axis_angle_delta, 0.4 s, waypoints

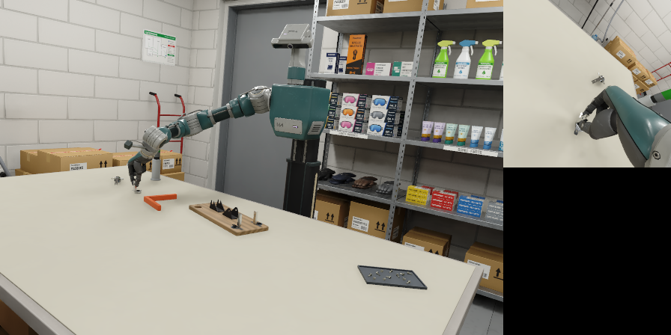R 542 -403 46, 0 0 -100, -10 -100 0, 0, tips 15 35 125, 16 57 126, 6 44 65, -10 42 57, -21 41 52. Base. Camera 1478 867 420, -79 -59 -18, -61 79 9

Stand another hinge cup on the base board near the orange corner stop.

position: -0.2 0.8 6.2; rotation: 0.05 -0.11 0.99 4.4; gripper: 0.0; thumb: 0.1 0.8 -0.2; index: 0.1 -0.8 -0.2; middle: 0.0 0.0 0.0; ring: 0.0 0.0 0.0; little: 0.0 0.0 0.0
base: 0.0 0.0 0.0
